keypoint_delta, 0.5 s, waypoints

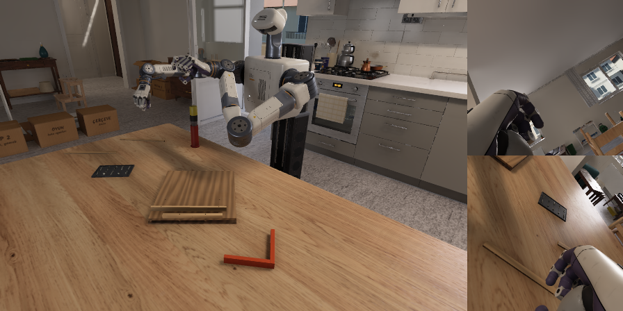R -474 424 1458, 0 100 0, -10 0 -100, 15, tips 17 26 106, 17 68 108, 6 44 74, -10 40 66, -21 39 60. L -233 181 1138, -76 50 -41, 41 86 29, 20, tips 17 -22 107, 17 -71 107, 6 -44 74, -10 -40 66, -22 -39 59. Base. Camera 564, 1 43 90, 100 -1 0

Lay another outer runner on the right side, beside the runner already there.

R498576499502500503501500494t501500500i500500500m500500501r500500501l500500500 L500500500498496499501504501t500499501i500500500m500500500r500500500l500500500 B500500500
